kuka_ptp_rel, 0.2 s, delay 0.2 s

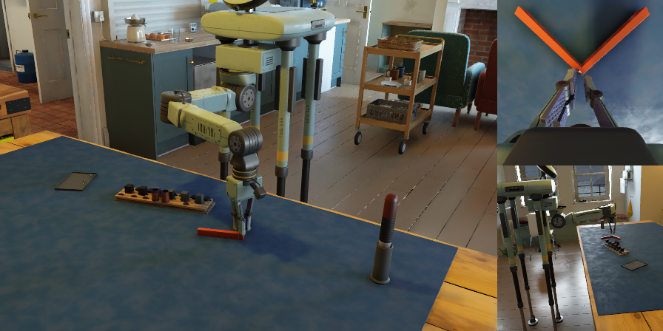R joints 5 96 -93 80 -84 88 8, 713 345 51, 0 0 -100, -92 38 0, 13. Torso joints 611. Base. Camera 1727 980 707, -79 -49 -37, -53 85 2

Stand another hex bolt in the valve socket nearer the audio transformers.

PTP_REL {A1 1.48, A2 -0.87, A3 1.09, A4 1.18, A5 0.14, A6 -0.79, A7 -16.12}
